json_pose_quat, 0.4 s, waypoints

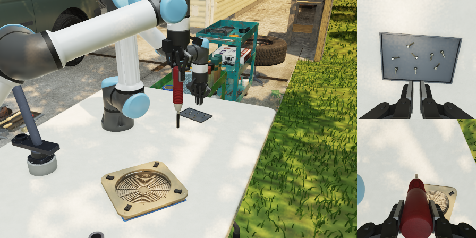R 434 247 354, 0 1 -100, 85 -53 0, 35. L 364 678 77, 0 2 -100, -98 22 1, 9. Camera 871 -792 732, -35 83 -44, 92 39 1
{"right": {"position": [0.434, 0.247, 0.354], "rotation": [0.002, -0.874, -0.485, -0.003], "gripper": 0.035}, "left": {"position": [0.364, 0.678, 0.077], "rotation": [0.006, -0.624, 0.782, 0.008], "gripper": 0.009}}

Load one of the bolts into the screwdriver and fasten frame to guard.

{"right": {"position": [0.434, 0.247, 0.355], "gripper": 0.026}, "left": {"position": [0.365, 0.684, 0.056], "rotation": [0.010, -0.641, 0.768, 0.009]}}
